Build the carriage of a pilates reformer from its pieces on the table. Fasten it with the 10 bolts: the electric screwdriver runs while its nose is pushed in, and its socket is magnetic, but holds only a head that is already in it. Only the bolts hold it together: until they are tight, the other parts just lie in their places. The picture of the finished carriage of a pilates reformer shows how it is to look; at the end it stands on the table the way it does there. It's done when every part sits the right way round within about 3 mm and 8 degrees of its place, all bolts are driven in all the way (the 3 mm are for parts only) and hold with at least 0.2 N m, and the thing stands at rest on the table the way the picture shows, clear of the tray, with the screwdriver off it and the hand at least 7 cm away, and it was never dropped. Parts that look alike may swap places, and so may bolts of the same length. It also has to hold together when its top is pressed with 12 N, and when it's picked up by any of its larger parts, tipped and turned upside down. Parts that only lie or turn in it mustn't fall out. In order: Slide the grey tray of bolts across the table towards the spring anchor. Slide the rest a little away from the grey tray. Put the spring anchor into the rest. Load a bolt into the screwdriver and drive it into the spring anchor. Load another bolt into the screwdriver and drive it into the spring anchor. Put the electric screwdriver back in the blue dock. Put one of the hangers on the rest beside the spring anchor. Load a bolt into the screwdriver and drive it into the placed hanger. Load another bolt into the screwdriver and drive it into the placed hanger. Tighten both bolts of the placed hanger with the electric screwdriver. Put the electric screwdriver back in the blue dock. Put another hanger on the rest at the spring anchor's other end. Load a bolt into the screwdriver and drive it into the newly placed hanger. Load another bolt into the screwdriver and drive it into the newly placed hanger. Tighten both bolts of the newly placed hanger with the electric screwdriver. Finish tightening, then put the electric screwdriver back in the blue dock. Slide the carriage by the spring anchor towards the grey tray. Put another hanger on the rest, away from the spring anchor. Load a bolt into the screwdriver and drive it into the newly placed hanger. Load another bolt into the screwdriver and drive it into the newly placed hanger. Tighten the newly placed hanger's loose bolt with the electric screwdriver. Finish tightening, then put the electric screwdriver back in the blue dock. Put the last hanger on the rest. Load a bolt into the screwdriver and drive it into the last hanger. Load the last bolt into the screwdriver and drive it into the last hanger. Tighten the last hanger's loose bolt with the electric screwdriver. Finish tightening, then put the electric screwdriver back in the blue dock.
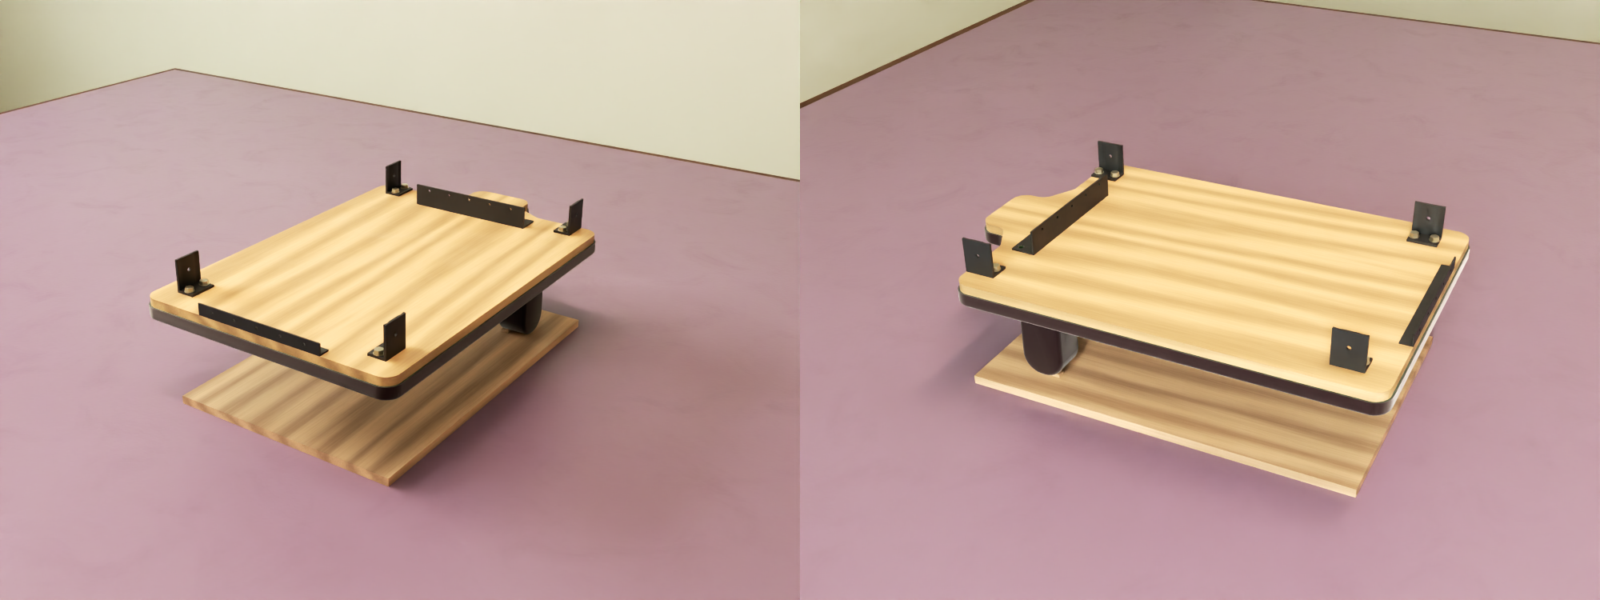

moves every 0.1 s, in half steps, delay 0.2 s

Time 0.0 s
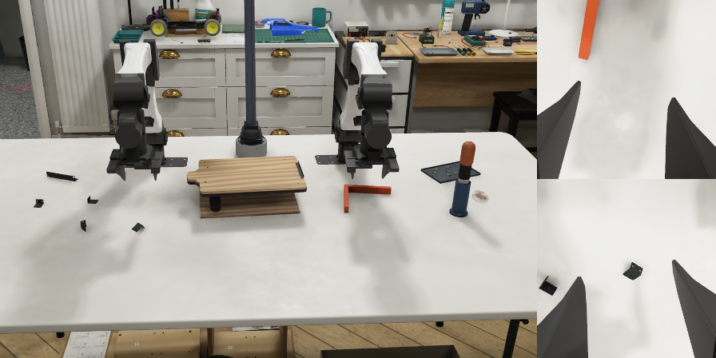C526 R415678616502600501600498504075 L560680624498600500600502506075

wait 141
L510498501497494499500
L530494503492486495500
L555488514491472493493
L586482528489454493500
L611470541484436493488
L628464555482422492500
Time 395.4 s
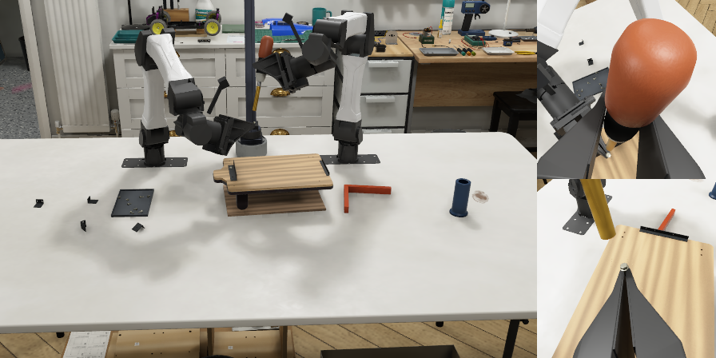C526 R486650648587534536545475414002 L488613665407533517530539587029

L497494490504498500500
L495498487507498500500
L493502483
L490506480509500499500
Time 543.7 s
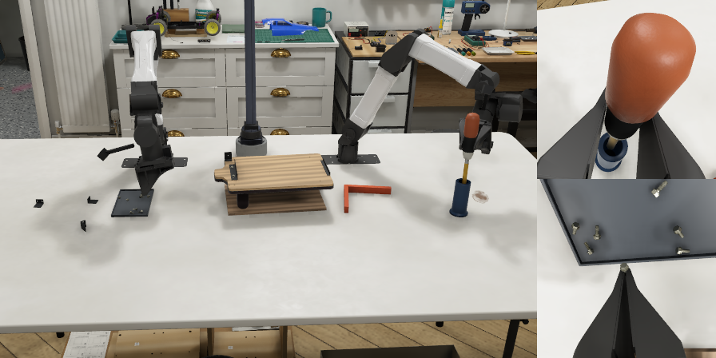C526 R416695630522597486497515599002 L624650621461541418411503545029

R611468539547584446500 L351394456474538495500
R613462538553582448500 L338394459469542491500
R616458538557580450500 L333396466468544489500
R614454544563578453500 L331400477469544491500
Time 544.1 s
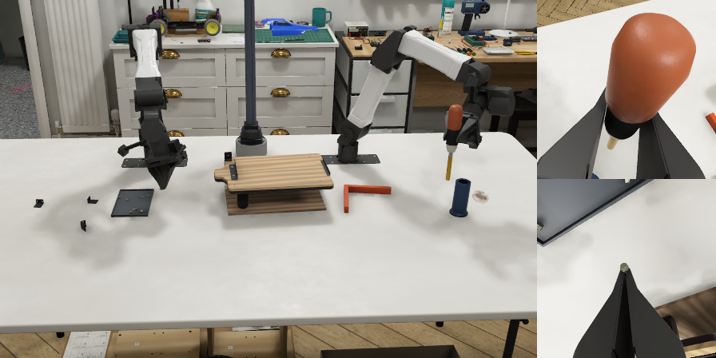C526 R431692634541591489538495592002 L605643613448540425419505559029

R614450547568574455500 L332406491470544492500
R610444549574572456500 L331412505469544495500
R610438549578570459500 L329412518470544497500
R609434547583566463500 L326414531469544500500
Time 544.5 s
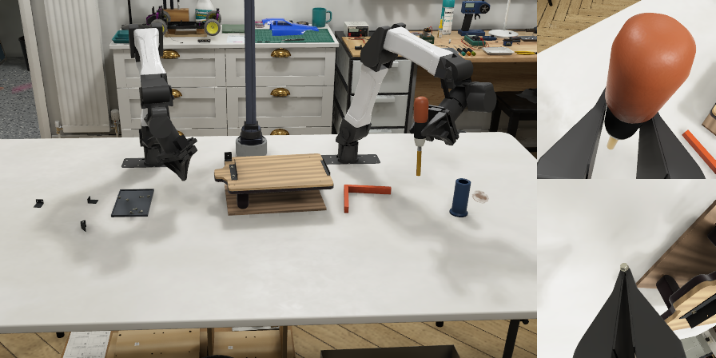C526 R443687639554584493559469575002 L584637609436539433432512572029

R607428543586562465500 L326418540470546501500
R602424539590560468500 L332420551470546501500
R597422533592558471500 L339424558470546501500
R591420532596554473500 L342426571470546504500
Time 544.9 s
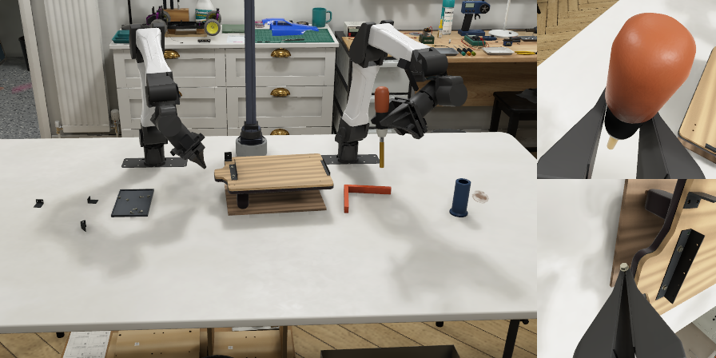C526 R457679645567574503568437537002 L556630611423537448452519586029

R588418527598550477500 L345426583471548506500
R585416522600546480500 L348426593472548507500
R580416518602544484500 L355426600470550508500
R577418512604540487500 L364430611471550510500
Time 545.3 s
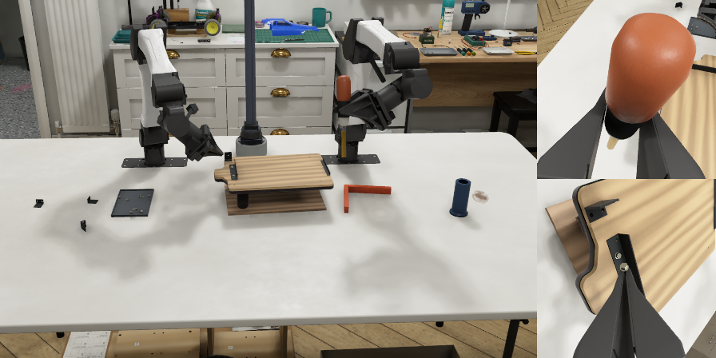C526 R467671648575565512565424499002 L536626618415536462469524592029

R572420508606536491500 L372432618472550512500
R569424503608534494500 L380434627473550514500
R564428499607530497500 L387434635476550514500
R558434496604526499500 L397434645474552515500
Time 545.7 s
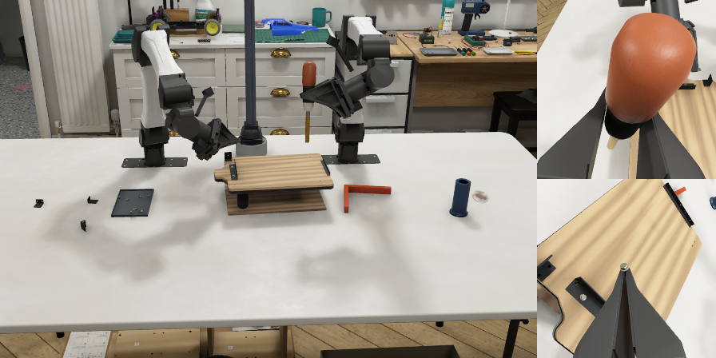C526 R477662650582553523557430457002 L515620630408534481491531595029

R553440492596522501500 L408434650475552517500
R545450490584518501500 L423438648476550519500
R534460491568512501500 L437446640481546518500
R525468492552508502500 L453452621482540517500
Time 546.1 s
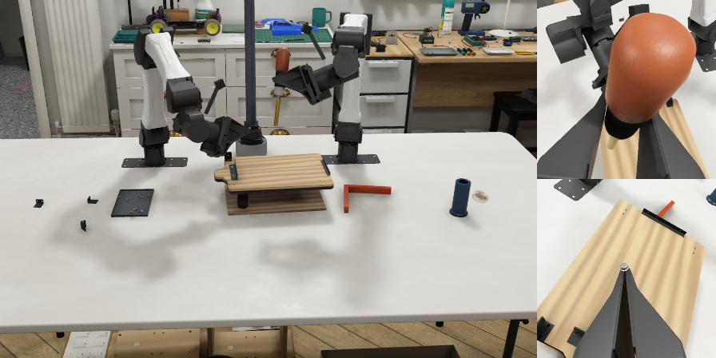C526 R485654650585540533549458424002 L497615651405532503516538591029

R518476492538506501500 L470458595484532516500
L485462569487524517500
L496464551
hold
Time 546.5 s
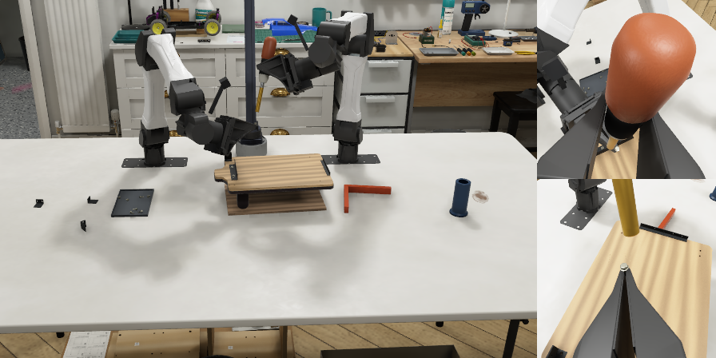C526 R487651649586535536546473416002 L490612664406531516529541586029

hold
L504468530490510515500
hold
hold
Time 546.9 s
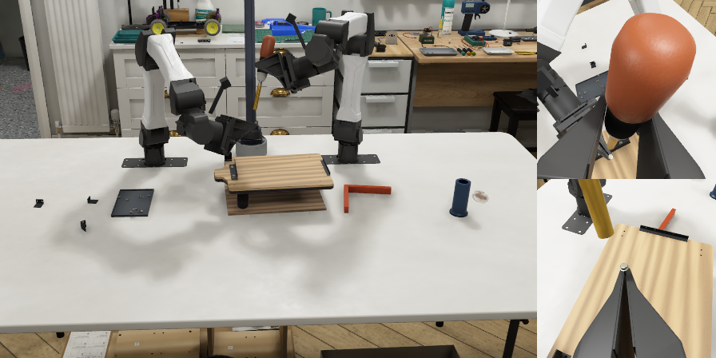C526 R487650649587534537546475415002 L490612666406531517530542586029

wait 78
L504470523
R504496500503500498500 L503478512494506510500
R500496500500500500500 L500486504499504505500
L499492498499500503500
R500496500499500498500 L498496497500500500500
L497498495499498498500
L499500494500498496500
L497500495500498496500
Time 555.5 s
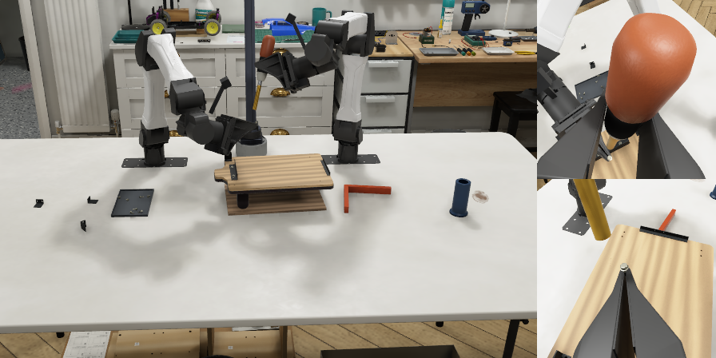C526 R487650648587534537546475415002 L490613666407531517530542586029

L498500497501498497500
L497498495
L496498493503500501500
L494502490
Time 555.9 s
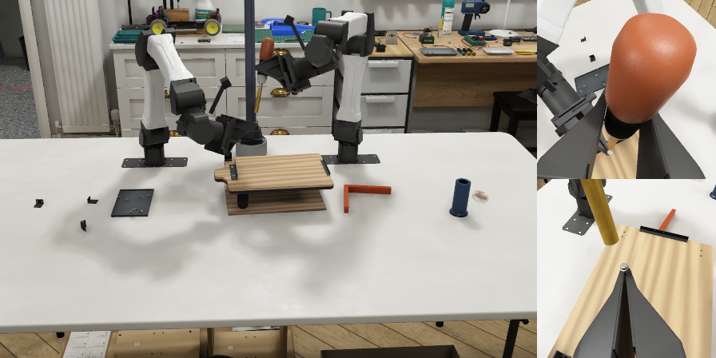C526 R487650648587534537546475415002 L489615665407535515530541586029

L492506486507502500500
L492506486
L493504488505502501500
L495500491504502502500
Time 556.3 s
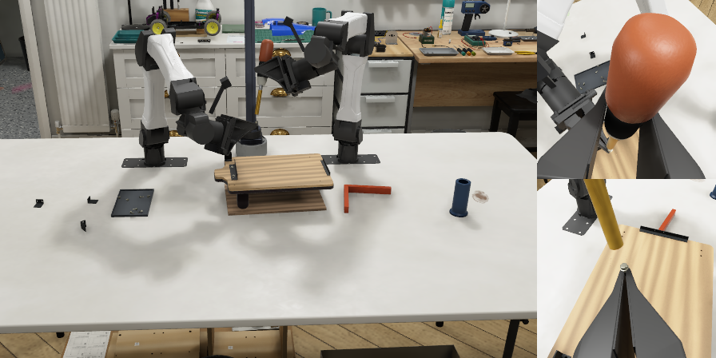C526 R487650648587534537546475415002 L489616663408536516530539587029

L495496496
L496494498502502503500
hold
hold
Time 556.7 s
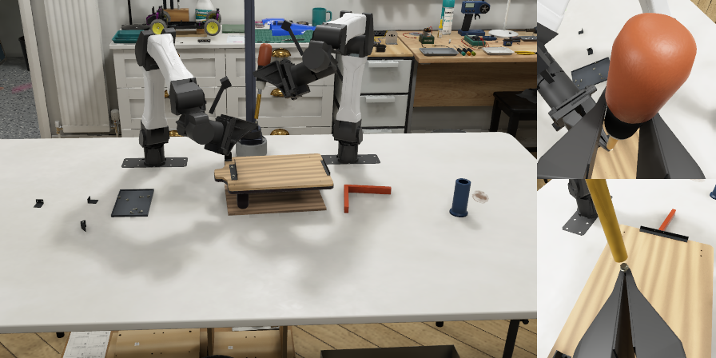C526 R487650648587534537546475415002 L488618662408536516530537588029

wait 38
L498488501500502504500
L499482503499502505500
L500478504497502507500
hold
hold
L500480504499500505500
hold
L499480503
hold
hold
hold
hold
hold
hold
hold
hold
hold
hold
hold
hold
hold
hold
hold
hold
hold
hold
hold
hold
hold
hold
hold
hold
hold
hold
hold
hold
hold
hold
hold
hold
hold
hold
hold
L498482501500502507500
L495488496501504506500
R502486503500498496500 L493502488502502503500
R503468510502496487500 L493520476503500498500
R503446517503494477500 L492538467504496491500
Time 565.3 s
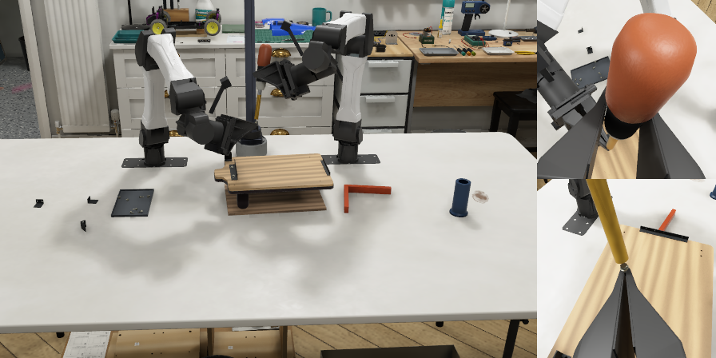C526 R487650648587534537546475415002 L488618662408537516530536588029

R504422526505490469500 L493554460501492483500
R501396532506486459500 L493572453500488477500
R500378539508484451500 L492590444500486469500
R498364543510482446500 L494602439500484465500
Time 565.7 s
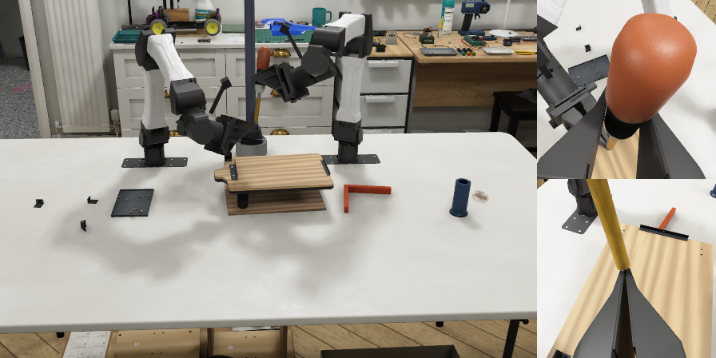C526 R487650649587534537546475415002 L488620660409537516530534589029

R495354547509480441500 L496608438499482463500
R493352551511478440500 L498608438498482462500
L498608438
R492352553
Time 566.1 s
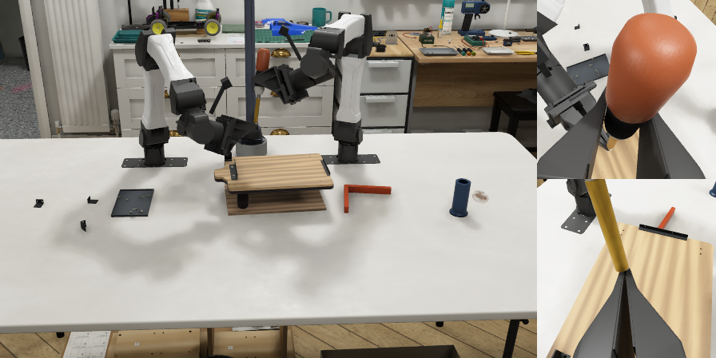C526 R488650648587534536545475414002 L488621659409538517530533590029

hold
R493352551
hold
R494370545508480447500 L497588448497484467500
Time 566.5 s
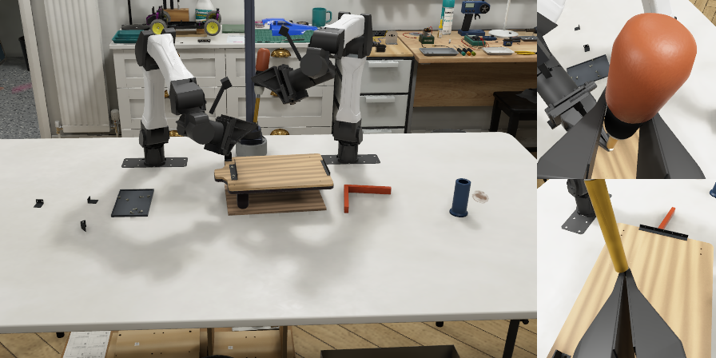C526 R488650648587533536545475414002 L488621659409538517530533590029

R497404534506486459500 L498552466495488480500
R497438523504490475500 L498518485495494491500
R498472508500496488500 L499488503492500502500
R497486502499498494500 L501474509492502507500
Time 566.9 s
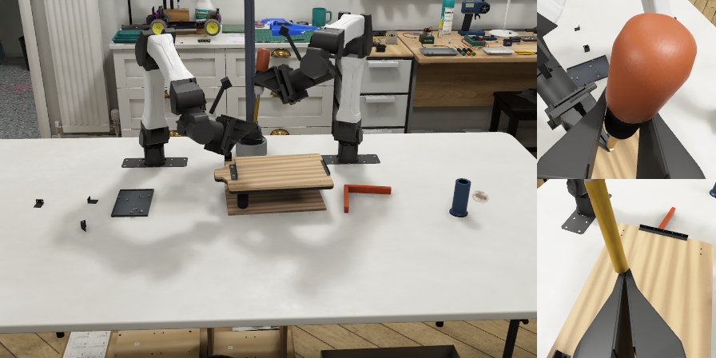C526 R487650648587534536546475415002 L488621659409537517530533589029

R497484502500498493500 L501476509
hold
hold
hold
hold
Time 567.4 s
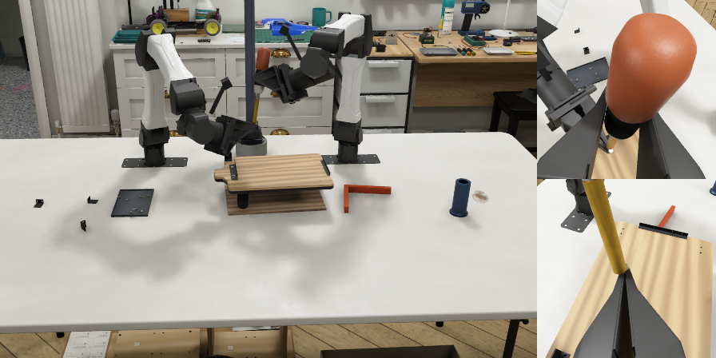C526 R487651648586535536546475415002 L487620660408536518531533589029

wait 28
L503480505493500504500
L507470512492502510500
L512456523490504515500
L515446533488506519500
L520438542486508520500
R500484504 L522430550483508522500
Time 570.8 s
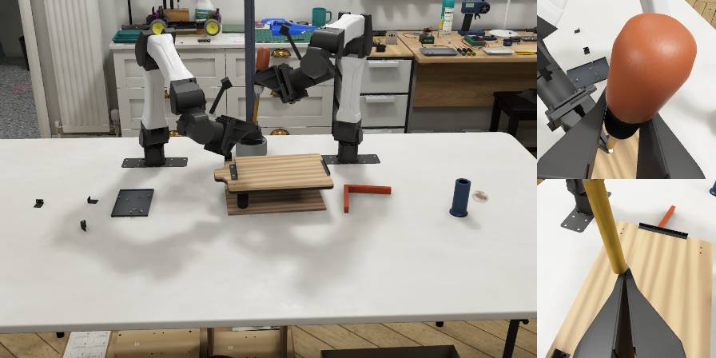C526 R487651648586535536546475415002 L488619660408536518530534589029

L523428551484510524500
L522430550484510524500
L522436545
L518444538491508520500
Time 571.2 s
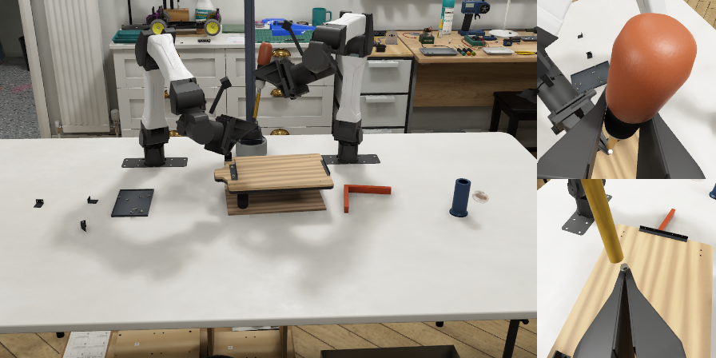C526 R487650648587534536546475415002 L489616663407534517530538587029

hold
hold
hold
hold
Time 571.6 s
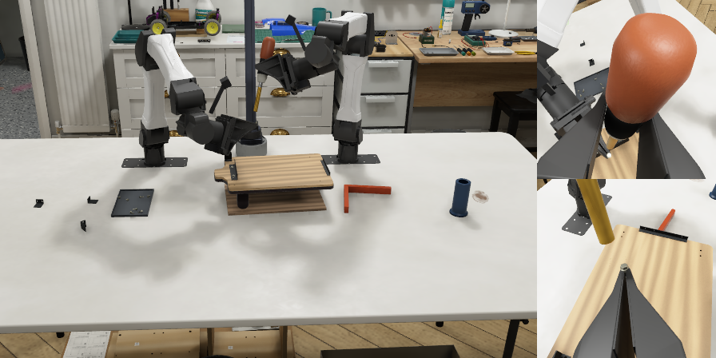C526 R487650648587534536546475415002 L490613665407532517530542586029

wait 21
R496492500496500498500
R488508491489504504500
R473526479482510513500
R455548464475520524500
R435570450470528536500
R414586442468534547500
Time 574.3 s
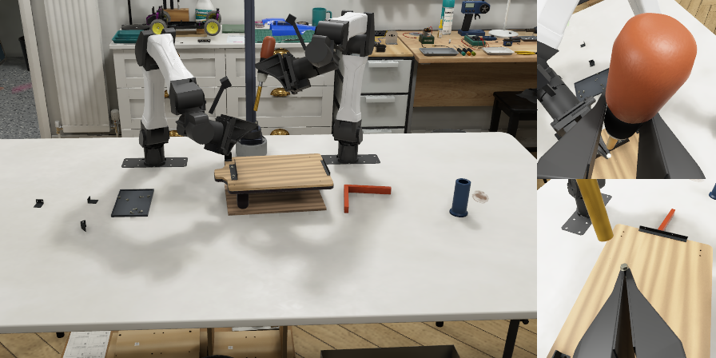C526 R487651647587535535545475414002 L490613665407532517530542586029

R399592436465536555500
R384596434466536560500
R373598436468536563500
R365596441472536566500
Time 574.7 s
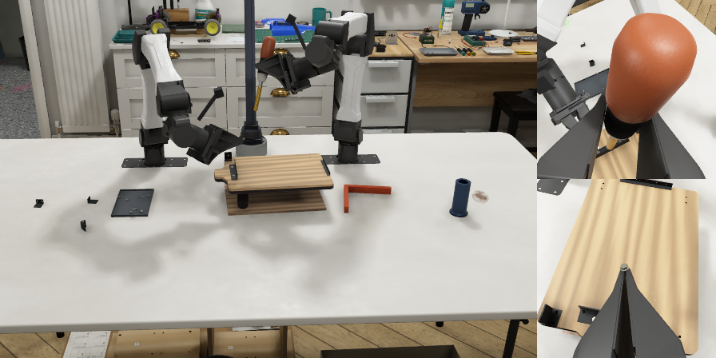C526 R477660640583552519537475410002 L490613665407532517530542586029

R360594448474534566500
R353588457477532567500
R346582464480532568500
R337576471484532570500
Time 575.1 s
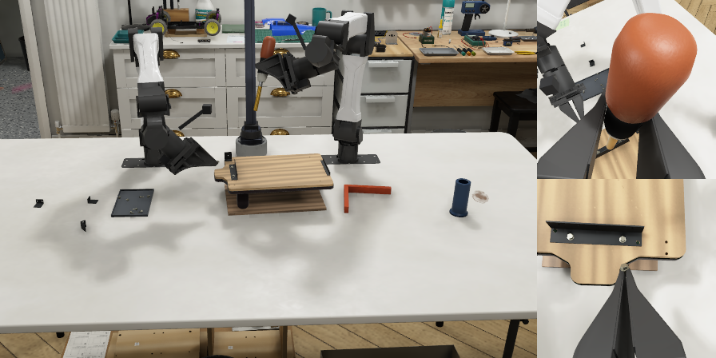C526 R457675630565576497525475406002 L490613665407532517530542586029

R330572480488530570500
R325568492492530570500
R325568504496528568500
R336572521506526564500
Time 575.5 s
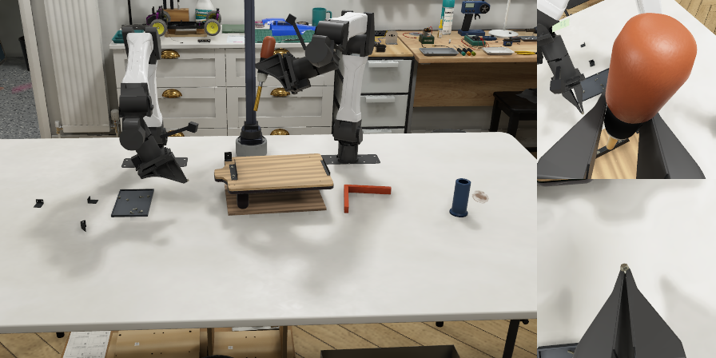C526 R439684626543589486517477404002 L490613665407532517530542586029

R353574531513520557500
R382566533516514546500
R412556529516510535500
R443548522514504524500
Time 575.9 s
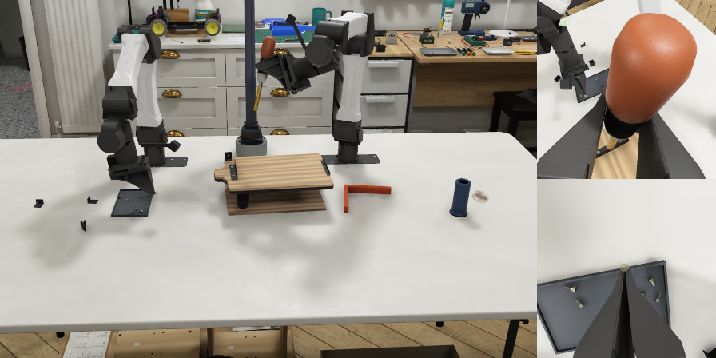C526 R414695628513598486506485401002 L490613665407532517530542586029

R466544518514500515500
hold
hold
hold
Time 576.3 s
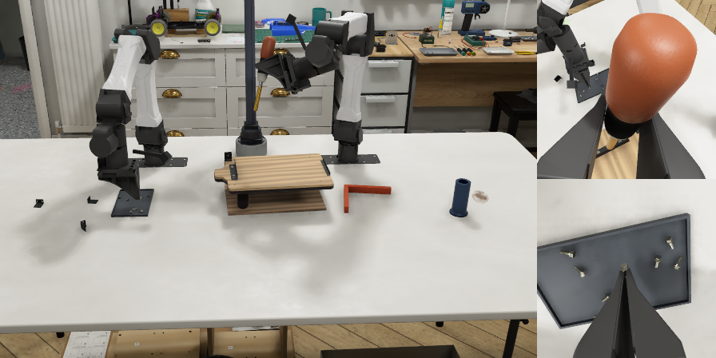C526 R407700630503600491504491401002 L490613665407532517530542586029

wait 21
R496512505504500502500
R499510503504500500500
R502512503
R500516504506500499500
R500522507509500499500
R500524507511500498500
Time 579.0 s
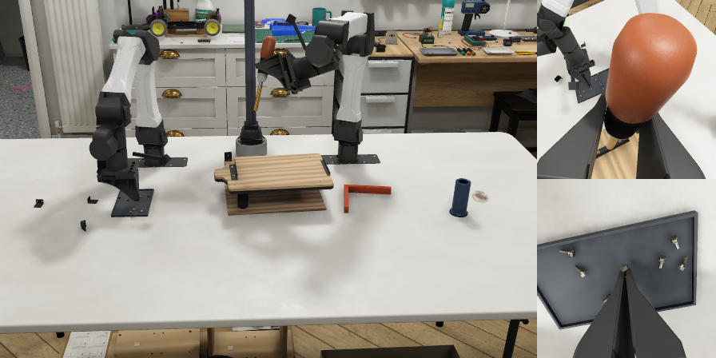C526 R407701631502600492504492400002 L490613665407532517530542586029

R501524509511500498500
R500522507
R499518505507500500500
hold
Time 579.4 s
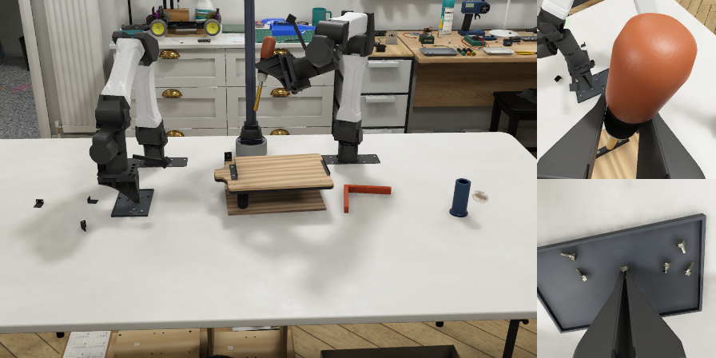C526 R407703631503600495504495400002 L490613665407532517530542586029

hold
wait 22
R499506503503500501500 L510462520494504513500
R499496498498500501515 L508468514493500509500
R498490497496500500509 L509468511493498509500
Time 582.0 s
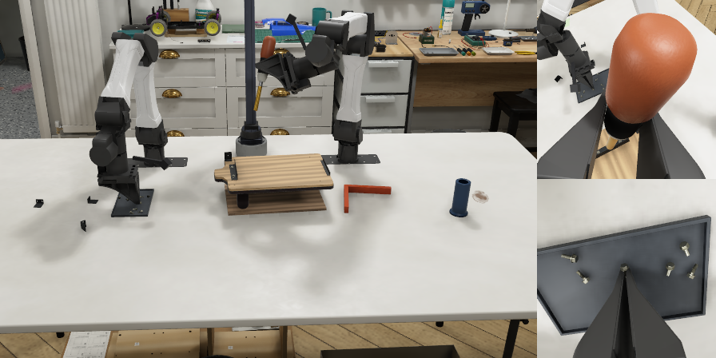C526 R407703632503600496504496400002 L490613665407532517530542586029

L510468513492498507500
R499486494494502501500 L510466513
R499478491 L509466515492498507500
R500470488492504502500
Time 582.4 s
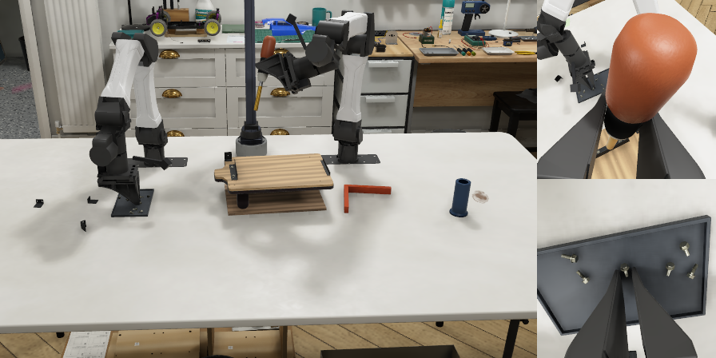C526 R407703632503600496504496400011 L490613665407532516529542586029

R499464487489504502500
R498462485488504503500
R498462485
R498468485
R497472488
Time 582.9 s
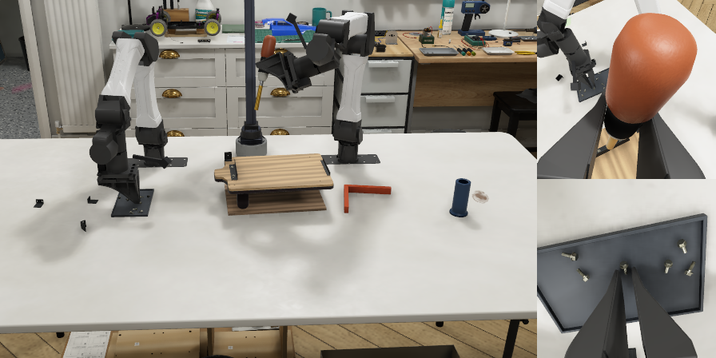C526 R407702631503600494504494400011 L491612665407532516529542586029

hold
hold
hold
hold
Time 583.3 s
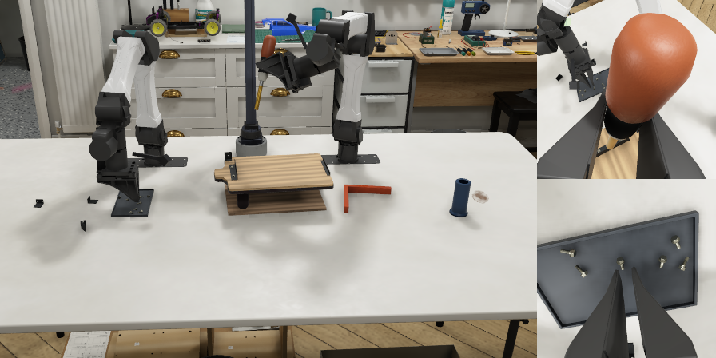C526 R407700631502600493504493400011 L491612665407532516529542586029

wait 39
R498488492497502502500
R494502494499500503500
R492508495500500504500
R490510494
R490510494500500507500
R487510494
R487512494501500509500
R488516495502500508500
R492518498504500507500
R493522500505500504500
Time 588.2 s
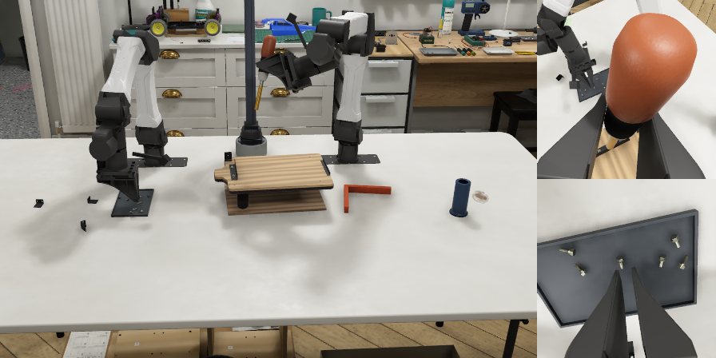C526 R407701631501600493504493400011 L491612665407532516529542586029

hold
R495518499504500502500
R495518499504500502500
R494520501507500503500
